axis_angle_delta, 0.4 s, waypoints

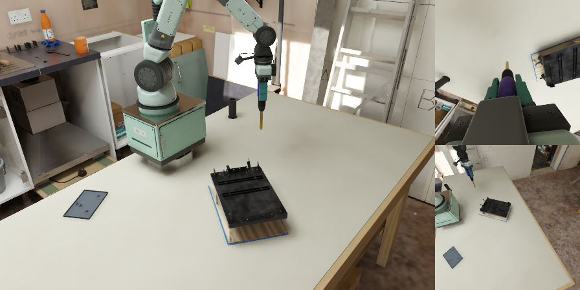R 306 217 285, -1 0 -100, 69 -72 0, 34. Camera 1074 -874 838, -59 64 -50, 75 66 -3

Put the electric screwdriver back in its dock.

position: -7.7 7.2 0.3; rotation: 0.01 -0.01 1.00 28.1; gripper: 2.5
